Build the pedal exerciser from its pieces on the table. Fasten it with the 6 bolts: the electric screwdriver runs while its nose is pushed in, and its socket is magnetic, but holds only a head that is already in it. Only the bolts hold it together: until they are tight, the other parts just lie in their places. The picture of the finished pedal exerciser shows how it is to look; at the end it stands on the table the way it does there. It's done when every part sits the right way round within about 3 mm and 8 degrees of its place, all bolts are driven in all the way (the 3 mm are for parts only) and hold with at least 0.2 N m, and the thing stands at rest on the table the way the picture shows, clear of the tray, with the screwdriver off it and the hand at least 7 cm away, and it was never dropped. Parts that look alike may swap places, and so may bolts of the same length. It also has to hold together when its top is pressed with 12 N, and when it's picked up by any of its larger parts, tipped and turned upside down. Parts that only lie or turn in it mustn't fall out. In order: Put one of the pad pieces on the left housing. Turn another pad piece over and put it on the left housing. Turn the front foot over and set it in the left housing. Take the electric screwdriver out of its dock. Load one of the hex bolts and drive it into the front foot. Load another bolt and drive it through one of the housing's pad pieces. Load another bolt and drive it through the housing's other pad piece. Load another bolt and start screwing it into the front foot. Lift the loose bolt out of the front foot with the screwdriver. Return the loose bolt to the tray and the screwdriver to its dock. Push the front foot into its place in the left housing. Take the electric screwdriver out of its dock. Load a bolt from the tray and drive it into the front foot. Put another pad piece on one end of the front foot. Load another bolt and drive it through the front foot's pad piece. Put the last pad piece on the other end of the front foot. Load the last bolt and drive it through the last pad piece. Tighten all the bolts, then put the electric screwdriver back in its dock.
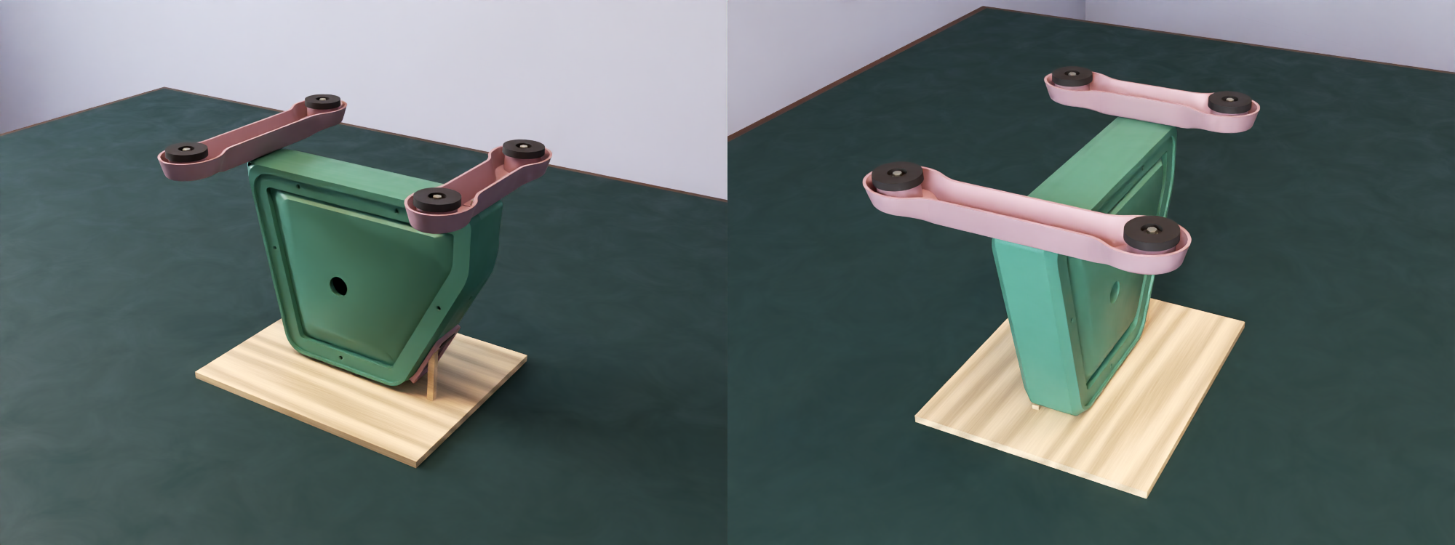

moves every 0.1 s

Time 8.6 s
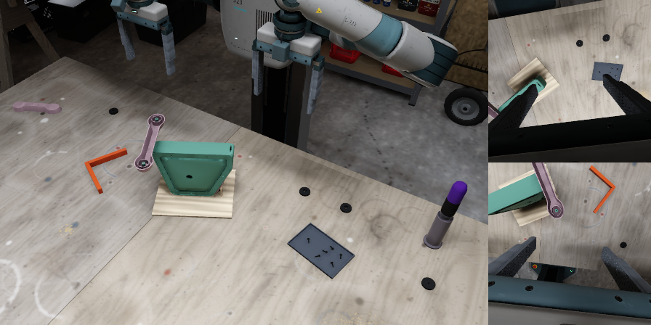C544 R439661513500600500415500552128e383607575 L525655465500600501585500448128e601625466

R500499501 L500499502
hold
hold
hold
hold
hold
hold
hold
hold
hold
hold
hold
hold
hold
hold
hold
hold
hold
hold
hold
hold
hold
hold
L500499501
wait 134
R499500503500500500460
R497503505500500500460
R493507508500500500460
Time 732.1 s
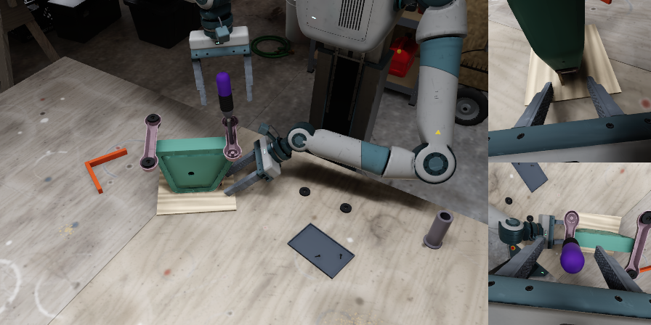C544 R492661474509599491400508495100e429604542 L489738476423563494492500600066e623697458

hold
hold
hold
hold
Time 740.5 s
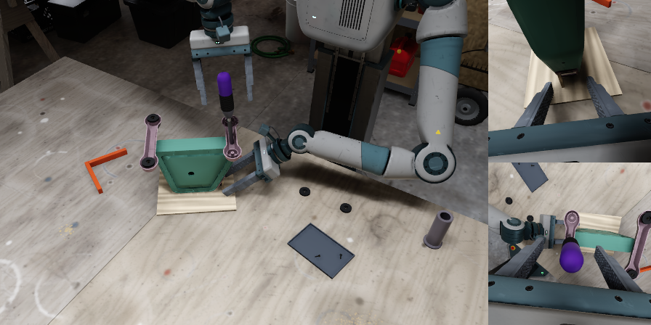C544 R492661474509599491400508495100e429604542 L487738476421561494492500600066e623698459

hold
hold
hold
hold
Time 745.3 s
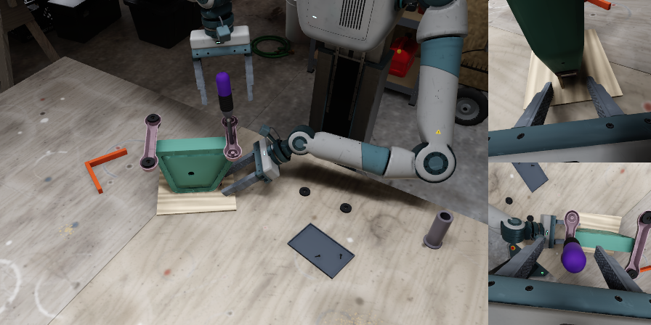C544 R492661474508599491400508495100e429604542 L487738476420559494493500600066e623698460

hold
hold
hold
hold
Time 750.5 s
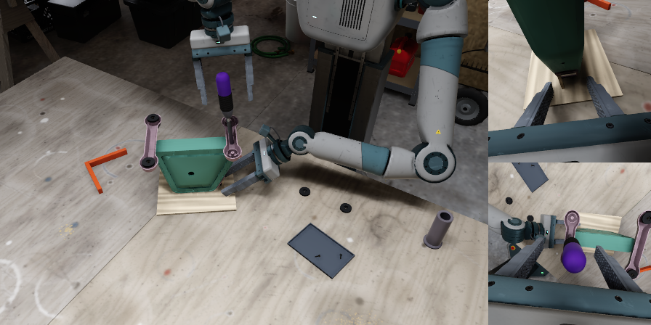C544 R492661474508599491400508495100e429604542 L487738476420559494493500600066e623698460

hold
hold
hold
hold
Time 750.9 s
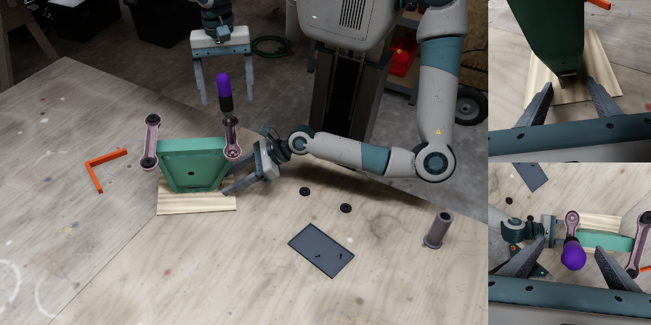C544 R492661474508599491400508495100e429604542 L487738476420559494493500600066e623698460

hold
hold
hold
hold
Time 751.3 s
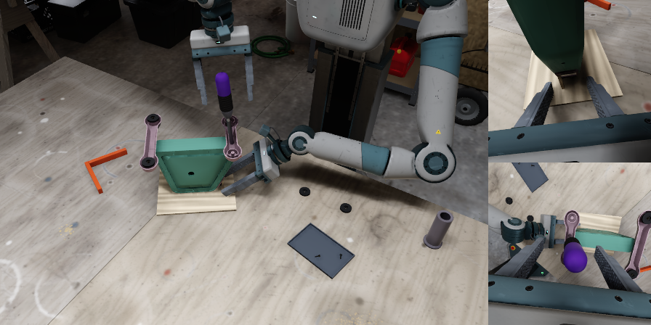C544 R492661474508599491400508495100e429604542 L487738476420559494493500600066e623698460

hold
hold
hold
hold
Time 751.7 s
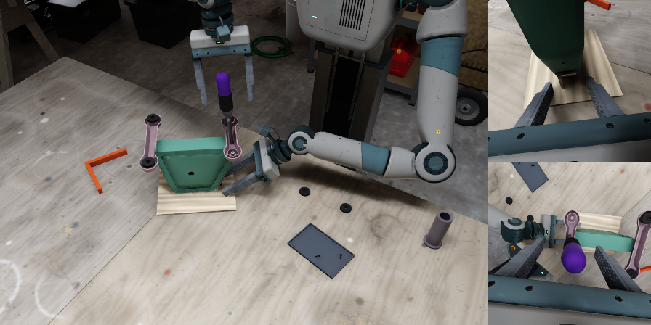C544 R492661474508599491400508495100e429604542 L487738476420559494493500600066e623698460

hold
hold
hold
hold
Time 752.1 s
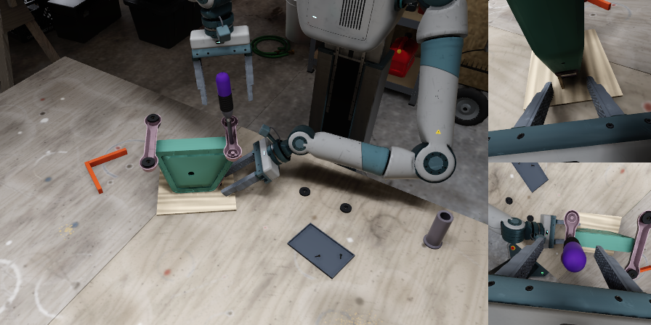C544 R492661474508599491400508495100e429604542 L487738476420559494493500600066e623698460

hold
hold
hold
hold
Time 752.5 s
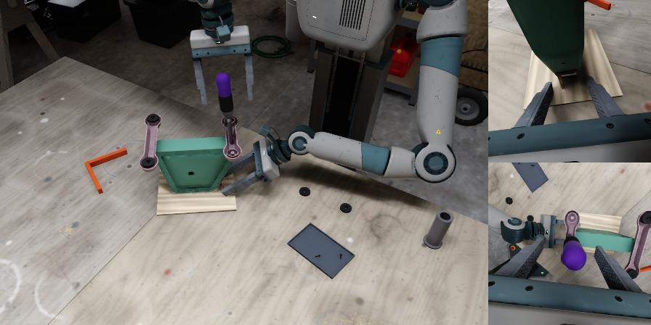C544 R492661474508599491400508495100e429604542 L487738476420559494493500600066e623698460

hold
hold
hold
hold
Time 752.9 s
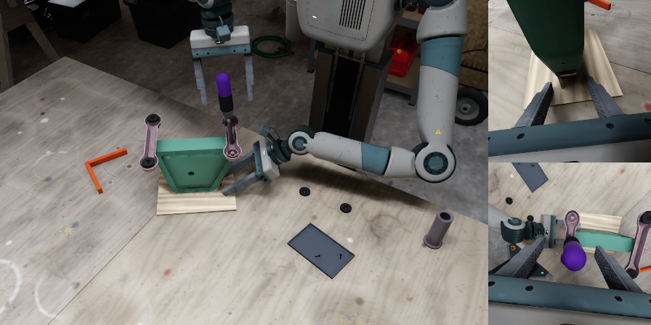C544 R492661474508599491400508495100e429604542 L487738476420559494493500600066e623698460

hold
hold
hold
hold
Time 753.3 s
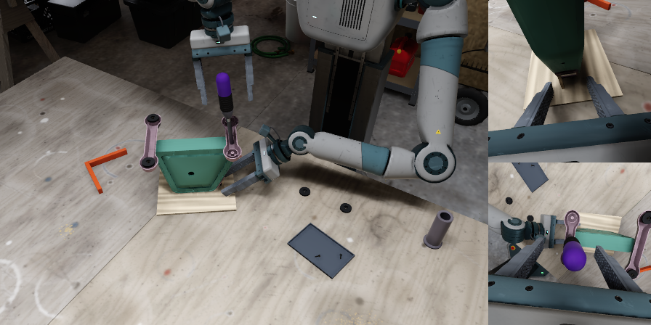C544 R492661474508599491400508495100e429604542 L487738476420559494493500600066e623698460

hold
hold
hold
hold
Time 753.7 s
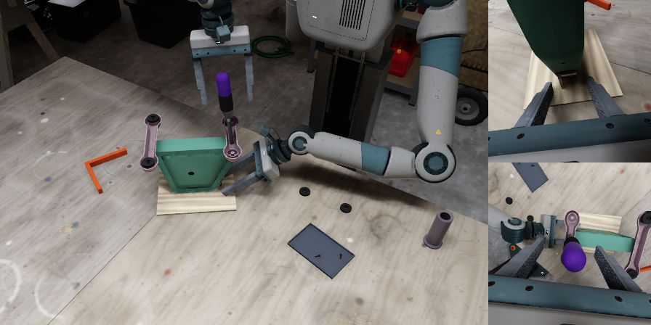C544 R492661474508599491400508495100e429604542 L487738476420559494493500600066e623698460

hold
hold
hold
hold
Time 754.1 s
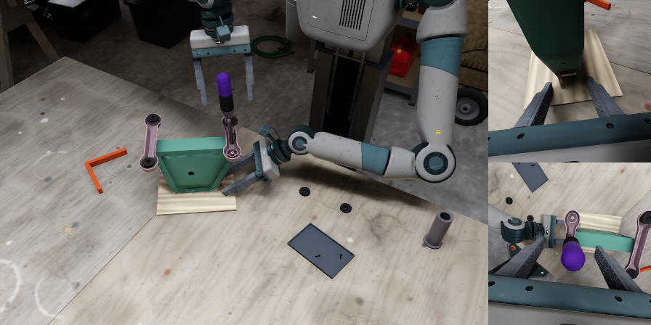C544 R492661474508599491400508495100e429604542 L487738476420559494493500600066e623698460

hold
hold
hold
hold
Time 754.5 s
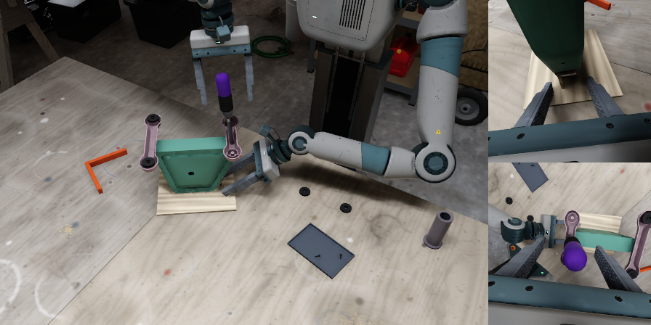C544 R492661474508599491400508495100e429604542 L487738476420559494493500600066e623698460

hold
hold
hold
hold
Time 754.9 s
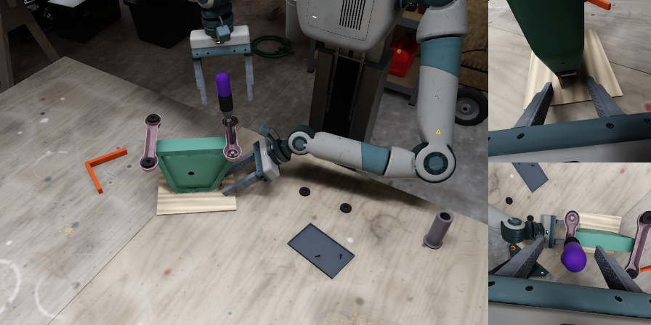C544 R492661474508599491400508495100e429604542 L487738476420559494493500600066e623698460

hold
hold
hold
hold
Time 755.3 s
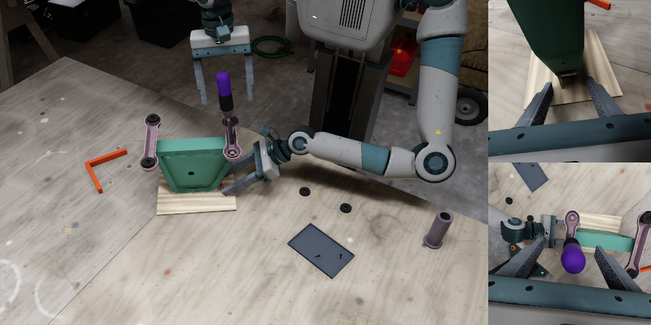C544 R492661474508599491400508495100e429604542 L487738476420559494493500600066e623698460

hold
hold
hold
L506528500
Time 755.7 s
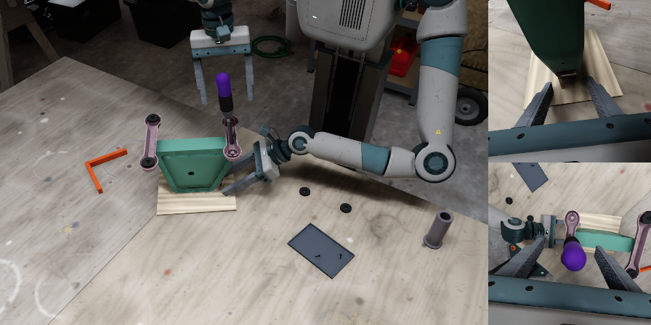C544 R492661474508599491400508495100e429604542 L487738476420559494493500600066e623698460

hold
hold
hold
hold
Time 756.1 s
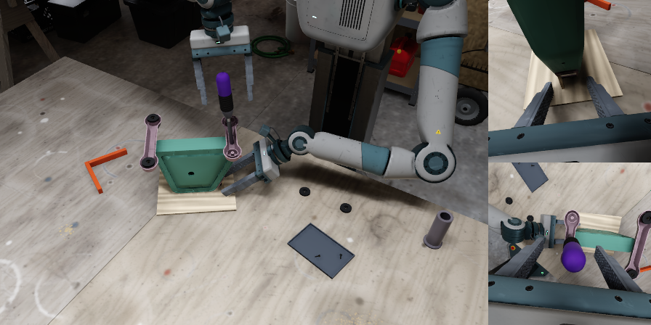C544 R492661474508599491400508495100e429604542 L487738476419559494493500600066e623698460

hold
hold
hold
hold
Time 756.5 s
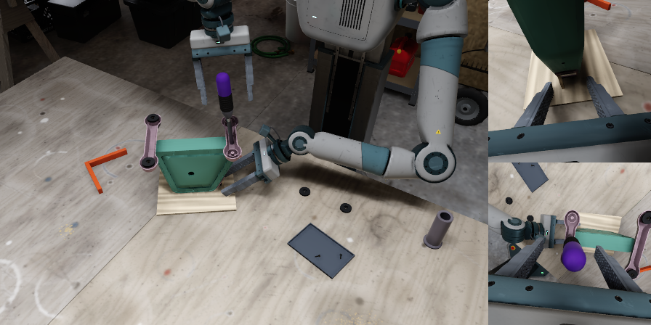C544 R492661474508599491400508495100e429604542 L487738476419559494493500600066e623698460

hold
hold
hold
hold
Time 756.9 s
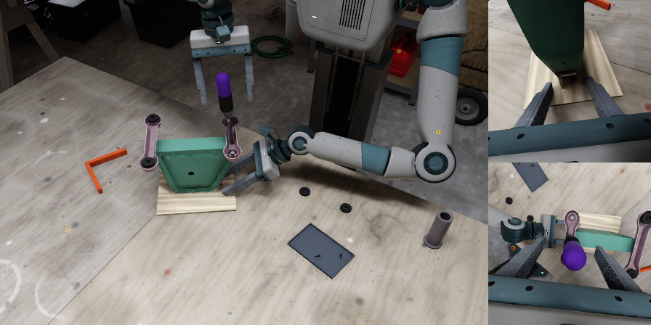C544 R492661474508599491400508495100e429604542 L487738476419559494493500600066e623698460

hold
hold
hold
hold
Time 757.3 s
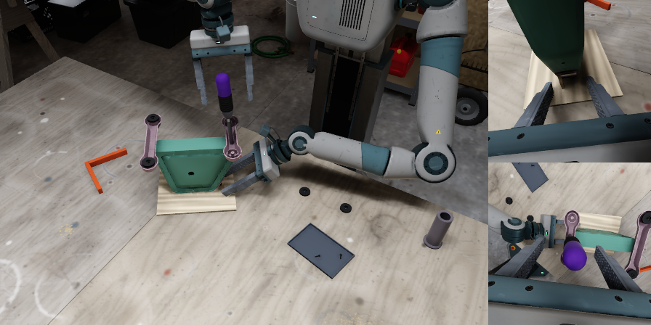C544 R492661474508599491400508495100e429604542 L487738476419559494493500600066e623698460

hold
hold
hold
hold
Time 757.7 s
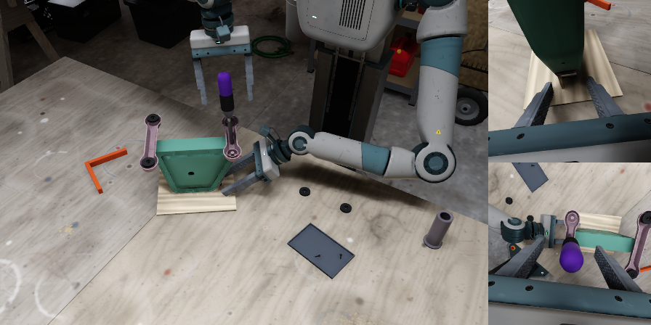C544 R492661474508599491400508495100e429604542 L487738476419559494493500600066e623698460

hold
hold
hold
hold
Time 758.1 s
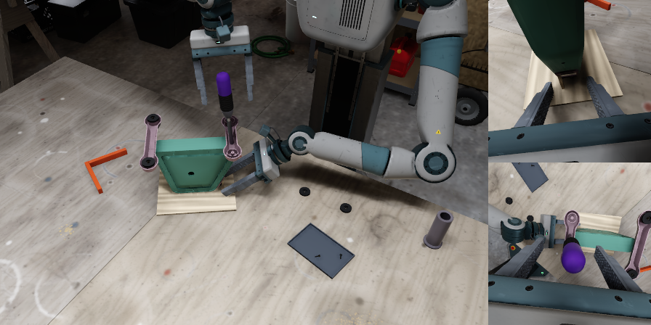C544 R492661474508599491400508495100e429604542 L487738476419559494493500600066e623698460

hold
hold
hold
hold
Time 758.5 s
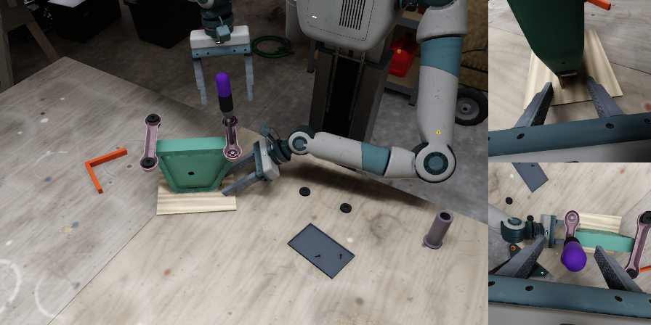C544 R492661474508599491400508495100e429604542 L487738476419559494493500600066e623698460

hold
hold
hold
hold
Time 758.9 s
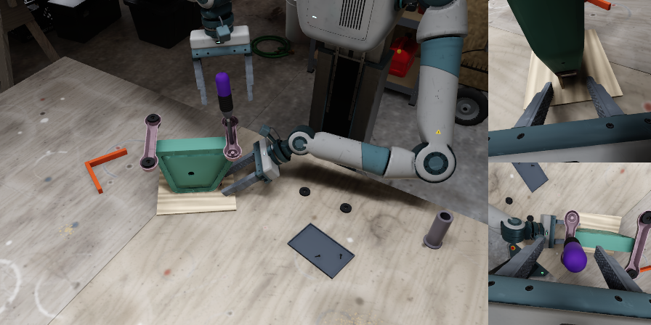C544 R492661474508599491400508495100e429604542 L487738476419559494493500600066e623698460

hold
hold
hold
hold
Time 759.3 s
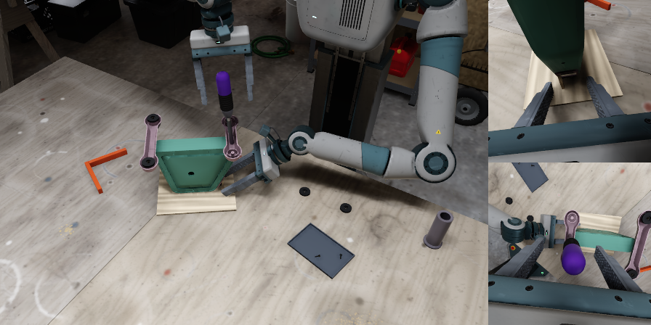C544 R492661474508599491400508495100e429604542 L487738476419559494493500600066e623698460

hold
hold
hold
hold
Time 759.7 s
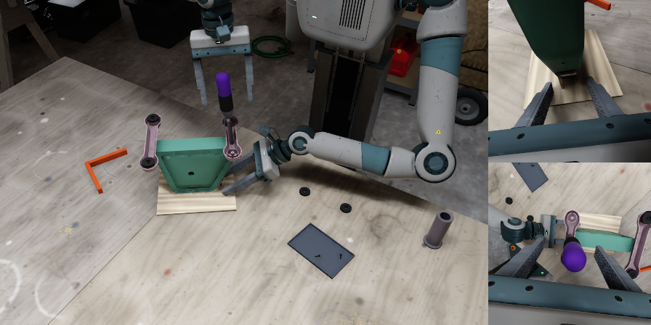C544 R492661474508599491400508495100e429604542 L487738476419559494493500600066e623698460

hold
hold
hold
hold
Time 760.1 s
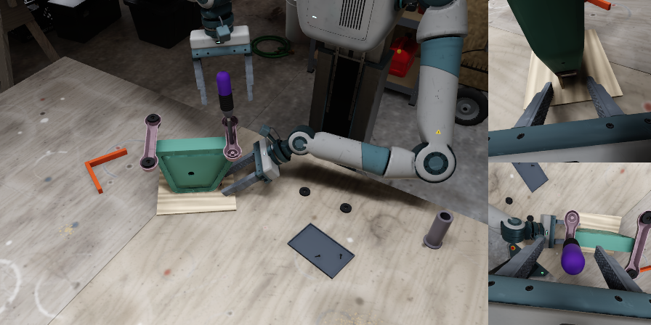C544 R492661474508599491400508495100e429604542 L487738476419559494493500600066e623698460

hold
hold
hold
hold
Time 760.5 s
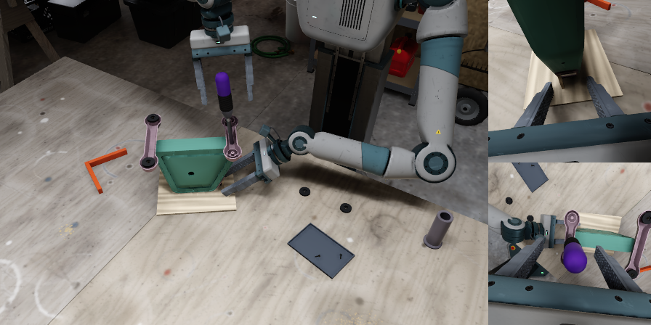C544 R492661474508599491400508495100e429604542 L487738476419559494493500600066e623698460

hold
hold
hold
hold
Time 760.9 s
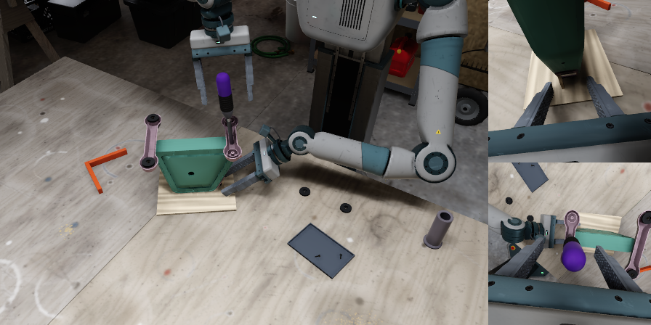C544 R492661474508599491400508495100e429604542 L487738476419559494493500600066e623698460

hold
hold
hold
hold
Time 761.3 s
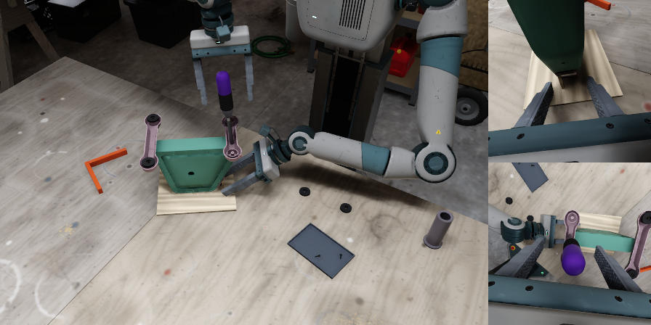C544 R492661474508599491400508495100e429604542 L487738476419559494493500600066e623698460

hold
hold
hold
hold
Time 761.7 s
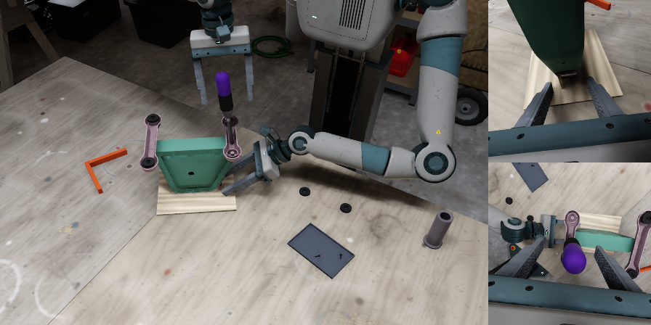C544 R492661474508599491400508495100e429604542 L487738476419559494493500600066e623698460

hold
hold
hold
hold
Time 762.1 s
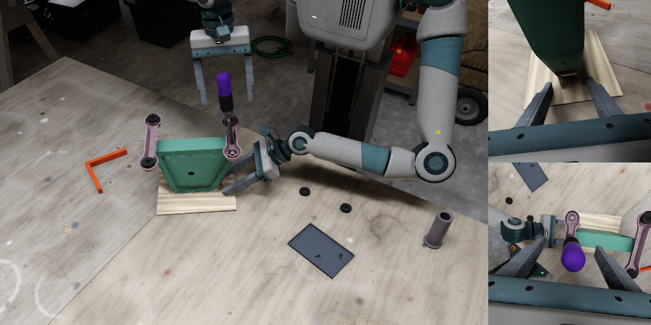C544 R492661474508599491400508495100e429604542 L487738476419559494493500600066e623698460

hold
R499500500500500500460
R499501500501500500460
R499502500503499500462
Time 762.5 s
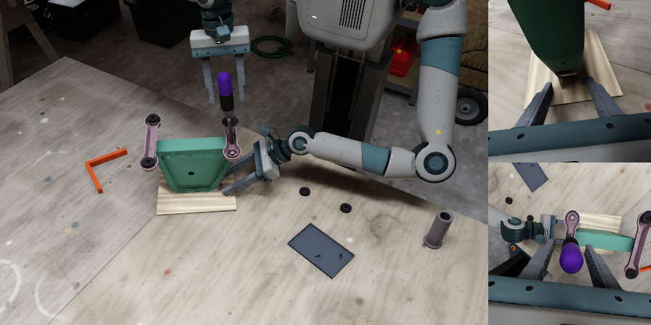C544 R492661474508599492400508495060e429604542 L487738476419559494493500600066e623698460

R499504500505498500500
R499506501507497500500
R499506501506497500500
R498505501505498500500
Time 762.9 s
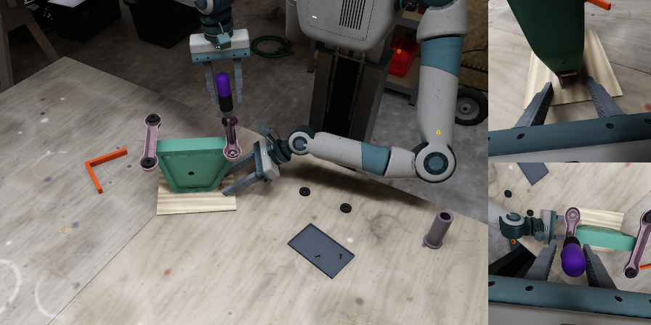C544 R492663475509600498401508493050e431604540 L487738476419559494493500600066e623698460

R499503501504499500500
R499502501502499500500
hold
hold
